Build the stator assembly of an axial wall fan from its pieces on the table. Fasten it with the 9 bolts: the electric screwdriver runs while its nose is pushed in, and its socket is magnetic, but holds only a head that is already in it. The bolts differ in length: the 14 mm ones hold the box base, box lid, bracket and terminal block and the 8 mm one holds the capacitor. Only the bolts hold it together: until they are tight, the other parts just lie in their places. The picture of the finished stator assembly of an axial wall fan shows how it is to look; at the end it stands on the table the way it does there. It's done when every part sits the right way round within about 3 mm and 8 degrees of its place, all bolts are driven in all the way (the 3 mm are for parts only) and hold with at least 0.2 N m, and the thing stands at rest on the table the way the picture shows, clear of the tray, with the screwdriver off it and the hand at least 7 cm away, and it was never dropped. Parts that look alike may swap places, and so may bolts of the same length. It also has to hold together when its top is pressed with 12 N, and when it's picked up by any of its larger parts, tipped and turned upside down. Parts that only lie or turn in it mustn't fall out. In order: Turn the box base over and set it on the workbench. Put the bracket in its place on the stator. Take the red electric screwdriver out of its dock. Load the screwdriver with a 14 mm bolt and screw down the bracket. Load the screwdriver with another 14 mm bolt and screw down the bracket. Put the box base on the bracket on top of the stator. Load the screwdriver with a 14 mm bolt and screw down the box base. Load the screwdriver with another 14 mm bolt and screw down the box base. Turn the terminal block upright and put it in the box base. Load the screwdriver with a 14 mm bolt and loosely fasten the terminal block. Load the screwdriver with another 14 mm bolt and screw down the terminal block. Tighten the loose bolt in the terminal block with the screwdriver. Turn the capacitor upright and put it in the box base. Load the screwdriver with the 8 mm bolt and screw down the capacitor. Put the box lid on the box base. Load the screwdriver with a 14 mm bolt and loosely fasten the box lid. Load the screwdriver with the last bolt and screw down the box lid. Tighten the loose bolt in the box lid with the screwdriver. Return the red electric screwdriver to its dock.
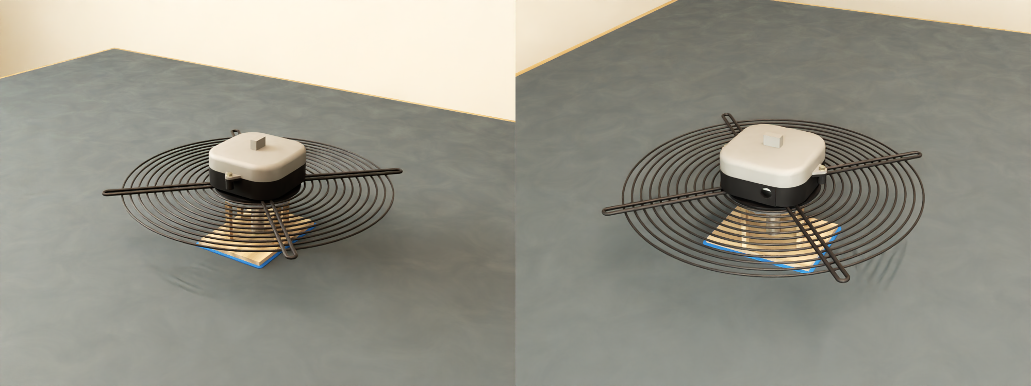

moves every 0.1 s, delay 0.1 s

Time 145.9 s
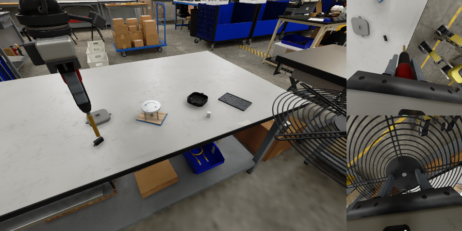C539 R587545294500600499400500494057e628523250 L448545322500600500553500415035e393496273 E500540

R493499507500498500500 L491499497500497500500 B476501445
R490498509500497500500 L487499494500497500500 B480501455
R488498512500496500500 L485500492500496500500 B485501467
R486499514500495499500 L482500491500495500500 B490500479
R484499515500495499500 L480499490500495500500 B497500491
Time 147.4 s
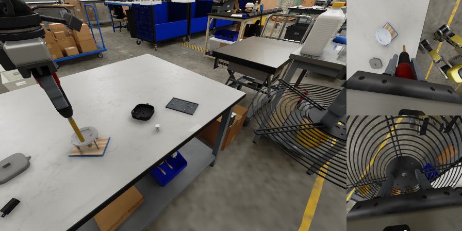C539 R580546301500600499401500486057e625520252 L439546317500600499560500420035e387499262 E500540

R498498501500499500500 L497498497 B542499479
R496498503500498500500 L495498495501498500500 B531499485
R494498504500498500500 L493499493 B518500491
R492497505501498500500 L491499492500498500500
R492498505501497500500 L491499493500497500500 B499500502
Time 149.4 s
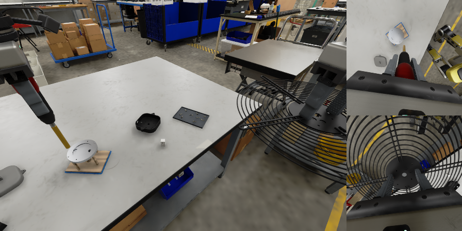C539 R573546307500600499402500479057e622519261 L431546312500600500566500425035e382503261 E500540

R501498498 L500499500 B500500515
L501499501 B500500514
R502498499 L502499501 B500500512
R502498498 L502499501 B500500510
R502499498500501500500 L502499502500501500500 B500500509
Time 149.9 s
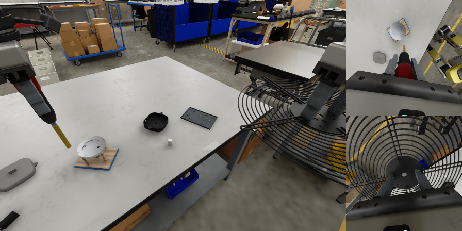C539 R574546306500600499402500479057e622519261 L432546313500600500566500425035e383502261 E500540

R502499498 L502499502 B500500507
R503498498 L503499501500501500500 B500500505
R503498497500501500500 L503499501
R502498497 L503499502500501500500 B500500503
R499499500 L500499500500500500500 B501500512
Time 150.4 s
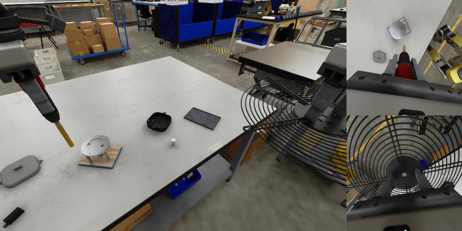C539 R575546305500600499402500480057e623519260 L433546314500600500565500424035e383502262 E500540

R493499506500498500500 L493499494500498500500 B501500527
R485498512500495500500e492492514 L484499489500495500500 B501500543
R481498514500494500500 L479499485500494500500 B500500555
R481498513500494500500 L480499485500494500500 B500500564
R484499511500495500500 L484499487500495500500 B501500569
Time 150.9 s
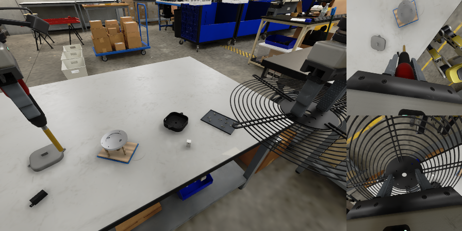C539 R569546310500600498404500474057e621517262 L427546309500600500570500429035e381505261 E500540

R488498508501497500500 L489499490500497500500 B501500571
R494498504 L495499495 B501500568
R500498499 L500499499 B501500561
R506499495500501500500 L506498504500501500500 B501500551
R511499492500503500500 L511499508500503500500 B501500539
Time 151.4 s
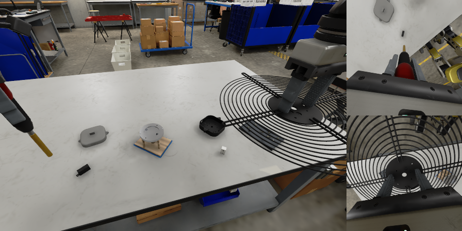C539 R566546313500600499405500470057e618516268 L423546306500600500573500431035e378508255 E500540

R516498488500505500500 L515499512500505500500 B500500524
R520498485500506500500 L519499515500506500500
R520498485500506500500 L521499515500506501500e514485517
R516498488500505500500 L517499511501505500500
R508498493500503500500 L509498506501503500500
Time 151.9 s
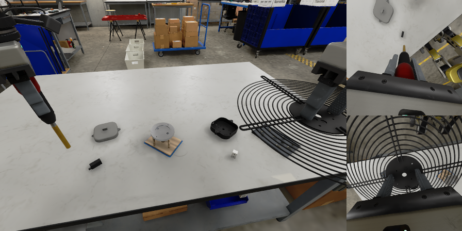C539 R574546306500600499402500479057e622518262 L432546313500600499566500425035e382502261 E500540

R502498496 L503499502
L501499501
hold
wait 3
R500500500
hold
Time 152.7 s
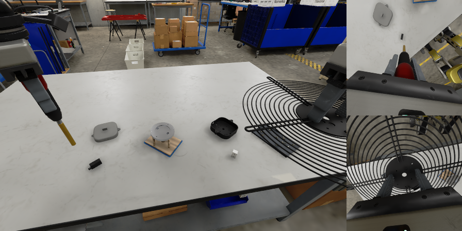C539 R576546305500600499402500481057e623519259 L434545314500600500564500424035e384501263 E500540

hold
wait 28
R499498500
R495499503
R490500508
R481502516
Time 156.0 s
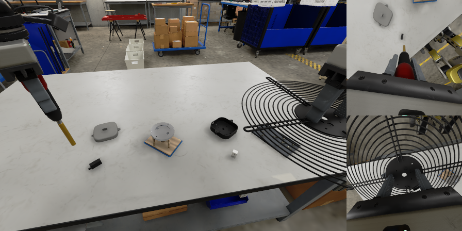C539 R575546305500600499402500481057e623519260 L434545314500600500564500424035e384501263 E500540

R473503523
R467505526
R465506527
R464506529
R464504530
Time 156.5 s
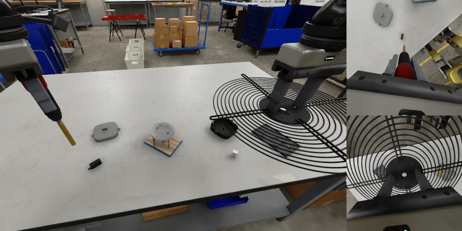C539 R561549317500600499402500481057e614517275 L434545314500600500564500424035e384501263 E500540

R464503531501499500500e468493529
R465502532
R465503531
R464506529
R463506531
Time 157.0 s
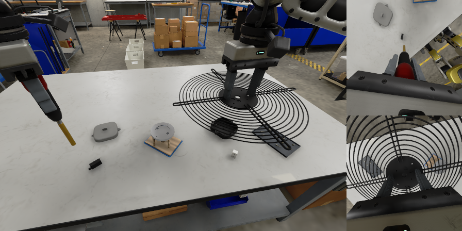C539 R541552334501600499402500480057e596515291 L434545314500600500564500424035e384501263 E500540

R463504533
R465504531
R467506528500499500500
R472511523
R477517518
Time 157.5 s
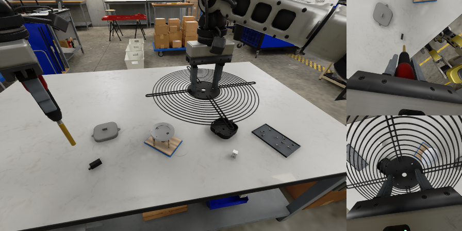C539 R522556350501600498402500480057e571515301 L434545314500600500564500424035e384501263 E500540

R486524512
R493528507
R497533503
R498535500
R500536500
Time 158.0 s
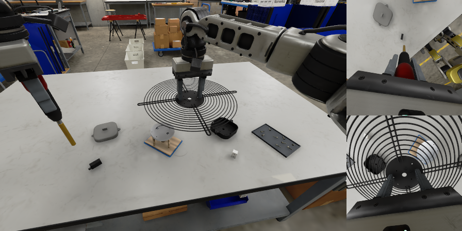C539 R514570356501600498402500479057e562522304 L434545314500600500564500424035e384501263 E500540

R500534500
R501526499
R501516498
R501505499
R500500500
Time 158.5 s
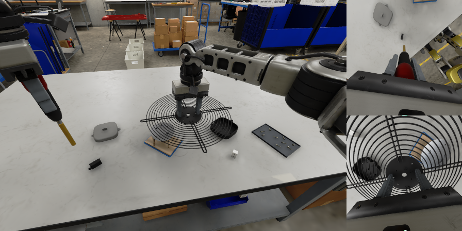C539 R514587356501600499402500479057e563530304 L434546314500600500564500424035e384501263 E500540

hold
hold
hold
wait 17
R499499499
R495499497
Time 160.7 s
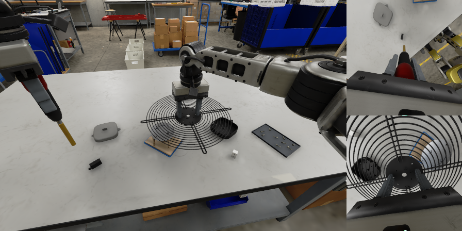C539 R514587356501600498402500479057e563531304 L434546314500600500564500424035e384501263 E500540

R489500495
R479501491
R469503487500499500500
R463503484
R463504484
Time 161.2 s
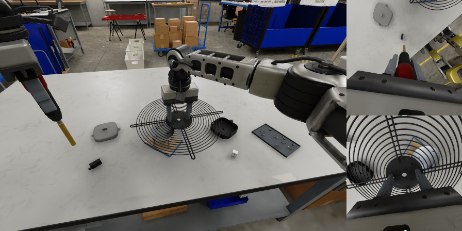C539 R504589352501600499402500479057e558531304 L434546314500600500564500424035e384501263 E500540

R468506486
R476509489499499501500
R487510494
R495509498500500500500
R499504500
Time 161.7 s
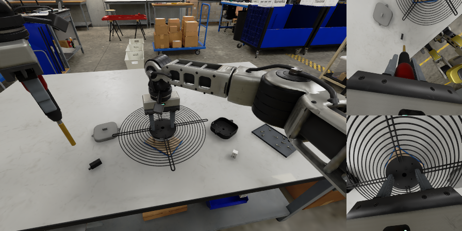C539 R491594346500600498402500478057e548534304 L434546314500600500564500424035e384501263 E500540

hold
hold
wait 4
R501498500499500500500
hold
hold
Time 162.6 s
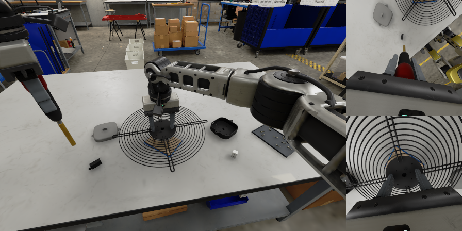C539 R491595346500600497402500478057e548535304 L434546314500600500564500424035e384501263 E500540

hold
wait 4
R499498501
hold
hold
hold
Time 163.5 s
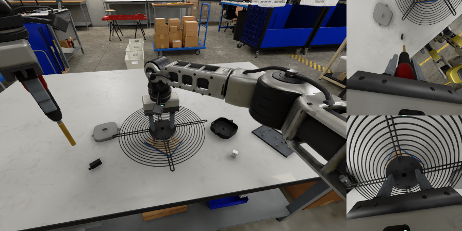C539 R491595347500600497402500478057e547535304 L434546314500600500564500424035e384501263 E500540

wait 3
R500499500
R500503500
R500505500
R500504499
hold
hold
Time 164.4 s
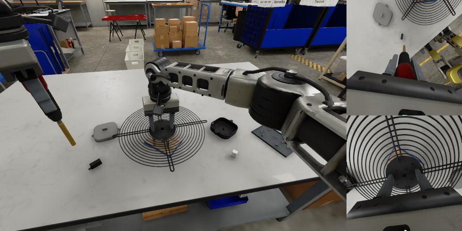C539 R490595347500600498402499478057e547535304 L434545314500600500564500424035e384501263 E500540

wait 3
R500502500
R499499500
R499498500
R499498498500499500500
R500498497
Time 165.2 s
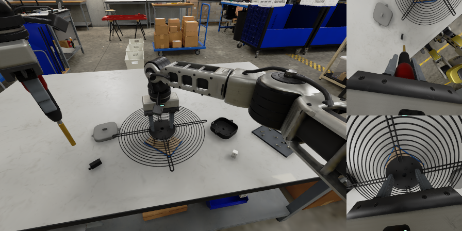C539 R490595347500600497402500478057e547535304 L434546314500600500565500424035e384501263 E500540

R502498498500501500500
R503498499
R502498500
R501498501
R500498501500499500500
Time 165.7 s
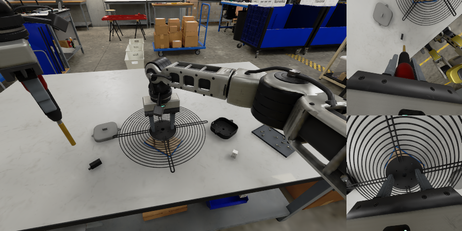C539 R491595346500600497402499478057e548535304 L434545314500600500564500424035e384501263 E500540

R499498501
R499498501500500500500
R500498500500501500500
R500498498
hold
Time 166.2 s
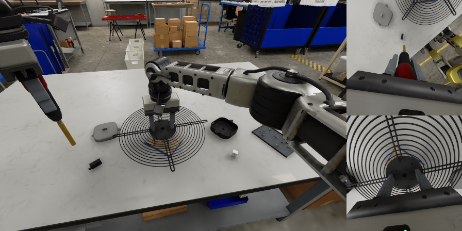C539 R491595347500600497402499478057e547535304 L434545314500600500564500424035e384501263 E500540

R501499499500499500500
R501499500
R501499500
R500498500500501500500
R500498501
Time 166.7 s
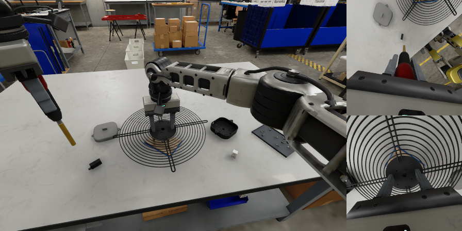C539 R491595346500600497403499477057e548535304 L434546314500600500564500424035e384501263 E500540

R499499501
R499500499
R500502499
R500503499
hold
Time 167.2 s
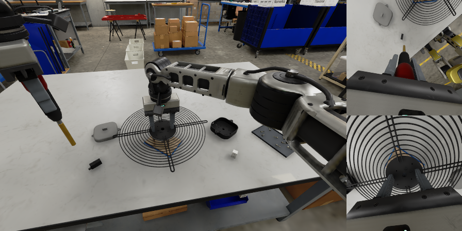C539 R491596346500600497402499478057e547535304 L434545314500600500564500424035e384501263 E500540

R500501500
hold
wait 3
R500500500
R499499500
R498498500501499500500
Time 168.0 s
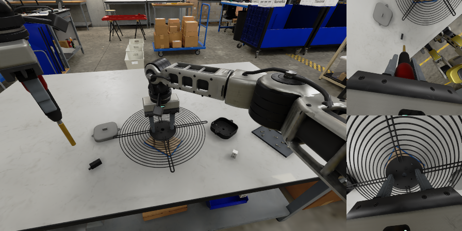C539 R491596346501600497402500478057e547535304 L434546314500600500564500424035e384501263 E500540

R499498499
R500498498
R501497498500501501500
R502497499
R502497500
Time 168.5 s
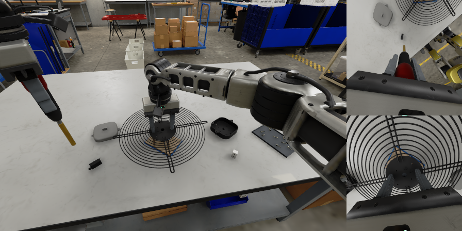C539 R491596346500600498402500478057e548535304 L434546314500600500564500424035e384501263 E500540

hold
R502497501499499499500
R501498500
R500498499
R499498498500501500500
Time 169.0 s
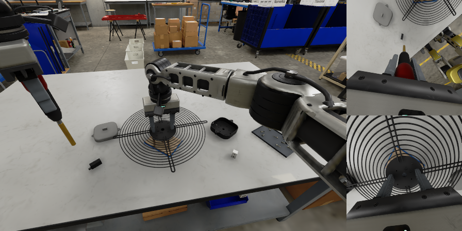C539 R491596346500600497403500477057e547535304 L434545314500600500564500424035e384501263 E500540

R500498498
hold
R502498499500499500500
hold
R502499500
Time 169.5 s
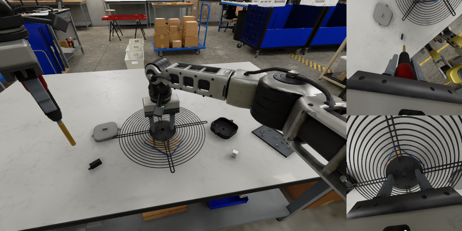C539 R491596346500600498403499478057e548535304 L434546314500600500564500424035e384501263 E500540

hold
R501498500500501499500
R501499500
hold
R501500499
R501500499500499500500
R501500500
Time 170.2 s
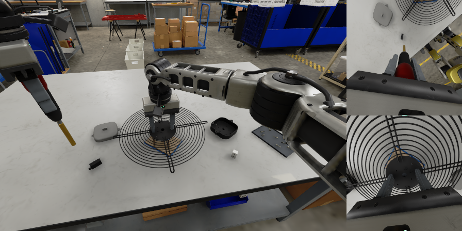C539 R491596346500600498402500478057e548535304 L434546314500600500564500424035e384501263 E500540

hold
hold
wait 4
R500499500500500499490
hold
hold
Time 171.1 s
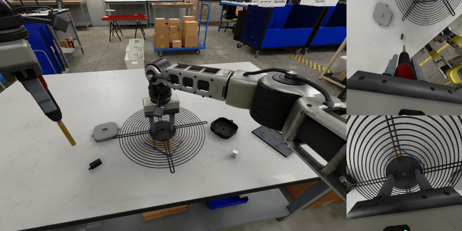C539 R491596346500600497402500478047e548535304 L434546314500600500564500424035e384501263 E500540

R500500499500500500500
R500500500
hold
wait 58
R500498500
R500492500
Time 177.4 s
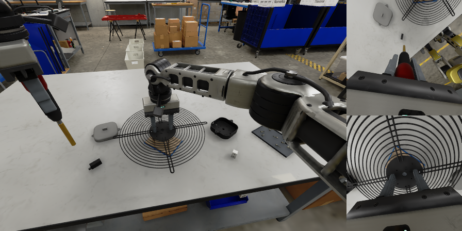C539 R491596346500600497402500478047e547535304 L434545314500600500564500424035e384501263 E500540

R501483500
R502470500
R506464500500504499503
R515472499501515498500
R523485499502527498504
